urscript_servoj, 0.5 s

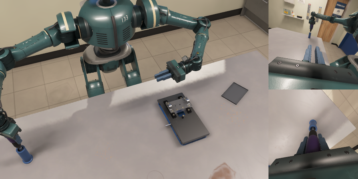R joints 88 73 -87 68 -89 94 -146, 450 -554 178, -5 5 -100, -63 -78 -1, 34. L joints 37 69 -49 114 -25 49 -89, 388 134 248, 4 -99 -9, -100 -4 0, 13. Torso joints 367. Base. Camera 1119 -256 1091, -62 23 -75, 35 94 0
servoj([1.5389, 1.2680, -1.5159, 1.1868, -1.5487, 1.6428, -2.5396]) # right
rq_move(175) # right
servoj([0.6371, 1.2066, -0.8591, 1.9857, -0.4314, 0.8546, -1.5503]) # left
rq_move(225) # left
set_torso([0.367])
set_base([0.000, 0.000, 0.0000])

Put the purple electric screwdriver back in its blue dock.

servoj([1.4895, 1.2664, -1.5258, 1.1844, -1.5417, 1.5841, -2.5434]) # right
rq_move(255) # right
servoj([0.6364, 1.2080, -0.8581, 1.9871, -0.4302, 0.8538, -1.5511]) # left
set_base([0.000, 0.000, 0.0001])
